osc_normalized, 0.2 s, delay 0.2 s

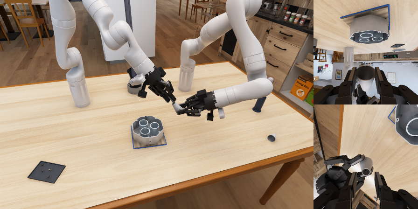R 434 67 990, 26 57 -78, -79 -34 -52, 32. L 461 125 937, -38 -81 -45, 90 -43 1, 33. Camera 1028 -170 1438, -76 24 -61, 28 96 2

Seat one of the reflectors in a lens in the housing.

[0.000, 0.000, 0.000, 0.000, 0.000, 0.000, 0.24, 0.000, 0.000, 0.000, 0.000, 0.000, 0.000, 0.43]
